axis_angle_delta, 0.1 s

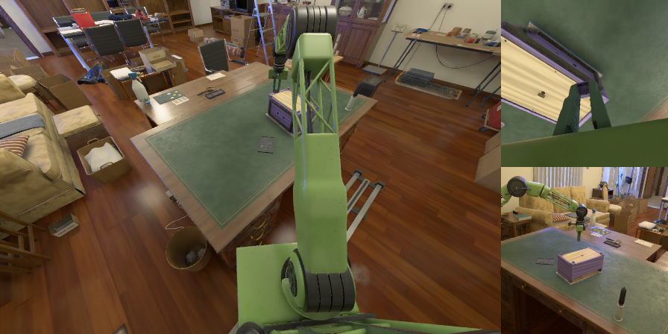R 1056 -67 222, 0 0 -100, 22 98 0, 17. Base. Head -5 50. Camera 17 188 737, 64 -6 -77, -9 -100 0

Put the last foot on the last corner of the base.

position: 3.3 0.1 0.2; rotation: 0.00 -0.02 1.00 15.0; gripper: 0.0
base: 0.0 0.0 0.0
